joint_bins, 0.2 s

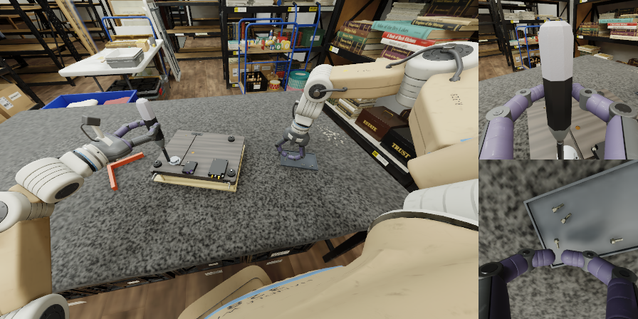R joints 117 58 -127 95 -67 9 -83, 414 -441 783, 9 3 -100, -87 -48 -9, 5, tips 0 -11 130, 0 11 131. L joints 44 -1 -6 86 -56 -23 122, 581 -10 983, 57 -82 -6, -82 -57 2, 25, tips 0 21 145, 0 -21 146. Torso joints 379. Base. Head -29 46. Camera 106 -42 1249, 61 -34 -72, -49 -87 0

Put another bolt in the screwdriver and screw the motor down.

128 128 128 128 128 128 128 11 128 128 128 128 128 128 128 128 128 129 127 128 129 20 128 128 128 128 128 128 128 128 128 128 128 128
